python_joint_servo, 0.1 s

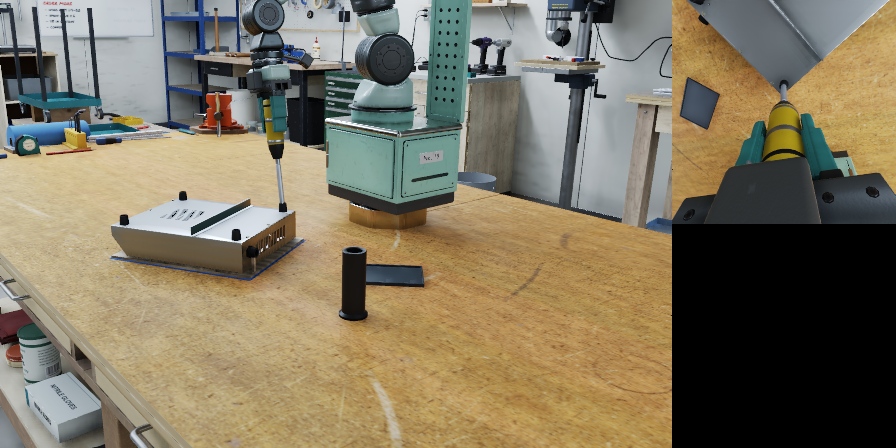R joints 26 13 20 137 9 31 -9, 308 -35 1008, 0 16 -99, -7 -99 -16, 36. Camera 1094 1133 1217, -61 -74 -29, -78 63 1
arm.servo_j([0.454, 0.226, 0.355, 2.400, 0.150, 0.548, -0.164])
arm.gripper.move(0.036)

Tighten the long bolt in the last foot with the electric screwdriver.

arm.servo_j([0.453, 0.228, 0.356, 2.406, 0.151, 0.539, -0.163])
arm.gripper.move(0.026)
